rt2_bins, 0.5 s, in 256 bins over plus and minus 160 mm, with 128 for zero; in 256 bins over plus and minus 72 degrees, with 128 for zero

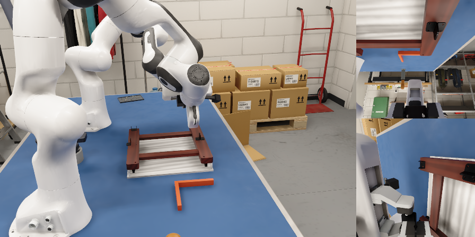R 480 -13 202, 1 77 -63, -1 -63 -77, 1. L 481 15 198, 0 -78 -63, 100 -1 0, 26. Camera 319 -1138 618, 9 92 -38, 99 -11 -3

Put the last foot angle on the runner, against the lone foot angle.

0 128 128 128 128 128 128 254 128 131 131 128 128 128 124
